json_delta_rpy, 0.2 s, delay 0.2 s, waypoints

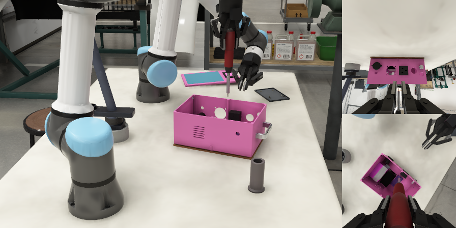R 395 58 340, 0 1 -100, 90 43 0, 37. L 449 266 123, -22 -86 -46, 97 -24 -1, 10. Camera 427 -1422 690, -14 91 -38, 99 15 -2

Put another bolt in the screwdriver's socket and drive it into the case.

{"right": {"position": {"x": -18.0, "y": -83.6, "z": -10.0}, "rotation": {"roll": -0.4, "pitch": 0.2, "yaw": 0.4}, "grip": 0.32}, "left": {"position": {"x": 22.3, "y": 53.8, "z": -10.0}, "rotation": {"roll": 17.5, "pitch": -3.8, "yaw": 0.1}}}
